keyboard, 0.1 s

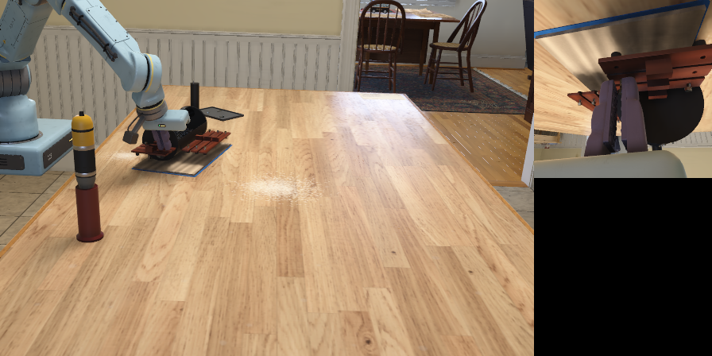R -231 423 1388, 17 93 34, -96 8 27, 6. Base. Camera 488, 1 34 94, 100 -3 0

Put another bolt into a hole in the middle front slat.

> r3 x2
